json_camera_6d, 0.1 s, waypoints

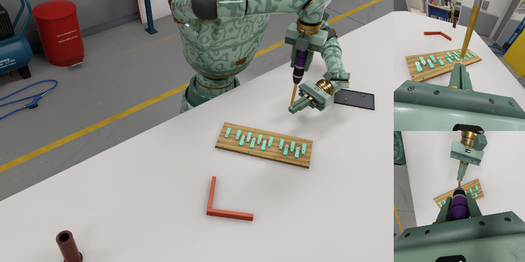R 320 -205 1216, 0 72 69, 87 34 -36, 33. L 331 -76 1349, -83 51 -24, -53 -58 61, 2. Base. Camera 1704, 1 -73 -68
{"right": {"position": [0.320, -0.205, 1.216], "rotation": [0.494, -0.603, 0.626, 0.869, 0.339, -0.359], "gripper": 0.033}, "left": {"position": [0.331, -0.076, 1.349], "rotation": [-0.176, -0.635, -0.753, -0.535, -0.580, 0.614], "gripper": 0.002}, "base": [0.000, 0.000, 0.000]}

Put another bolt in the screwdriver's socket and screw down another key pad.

{"right": {"position": [0.322, -0.200, 1.223], "rotation": [0.493, -0.599, 0.631, 0.870, 0.329, -0.368], "gripper": 0.023}, "left": {"position": [0.331, -0.076, 1.348], "rotation": [-0.179, -0.637, -0.750, -0.534, -0.577, 0.618], "gripper": 0.000}, "base": [0.000, 0.001, 0.000]}
